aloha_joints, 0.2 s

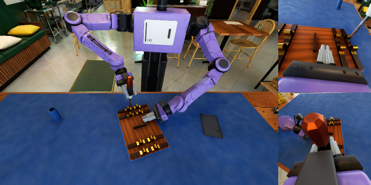R joints 109 65 40 134 -12 35 -97, 478 -137 147, 70 49 -53, 57 -82 1, 35. L joints 53 29 94 78 118 25 -80, 542 -49 21, 23 -86 -46, -97 -26 0, 3. Torso joints 746. Base. Camera 989 -58 634, -74 -5 -68, -9 100 2
[0.929, 0.505, 1.645, 1.356, 2.063, 0.439, -1.390, 0.03, 1.896, 1.142, 0.705, 2.342, -0.213, 0.617, -1.685, 0.37, 0.746, 0.000, 0.000, 0.000]

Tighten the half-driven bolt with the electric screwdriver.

[0.930, 0.501, 1.638, 1.347, 2.060, 0.440, -1.387, 0.07, 1.896, 1.140, 0.706, 2.343, -0.213, 0.620, -1.684, 0.28, 0.746, 0.000, 0.000, 0.000]
